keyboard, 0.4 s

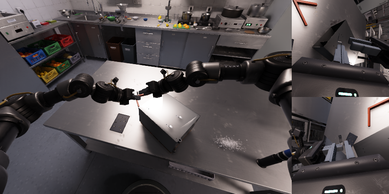R -14 431 436, -73 62 29, 68 61 41, 26. L -43 459 422, 68 61 40, 73 -62 -29, 0. Base. Camera 1498, 0 73 68, 100 0 0

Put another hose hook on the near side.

R> d34 e3 L> d33 w1 e4 x1 B 0 0 -0.1
